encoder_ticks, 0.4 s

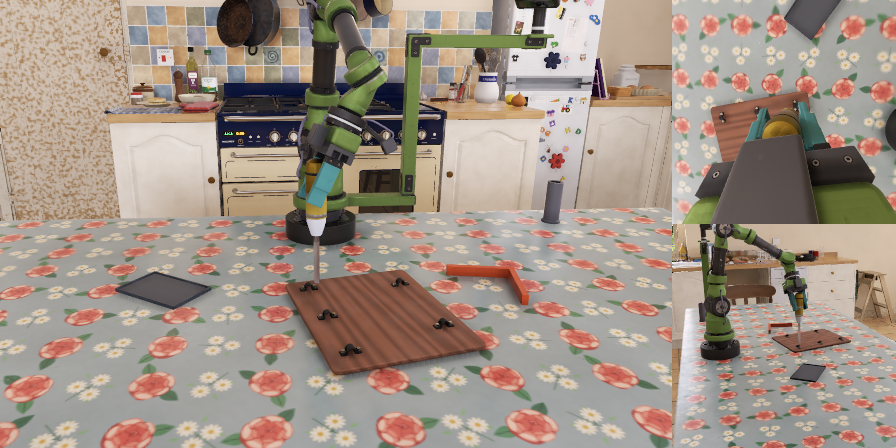R joints -23 4 -14 118 -49 69 84, 351 -38 191, 13 -42 -90, -97 -22 -4, 41. Camera 1259 -83 433, -95 9 -31, 9 100 1
1783,2091,1886,3385,1493,2831,3001,41

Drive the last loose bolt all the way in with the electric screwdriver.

1780,2077,1890,3414,1489,2821,3021,1
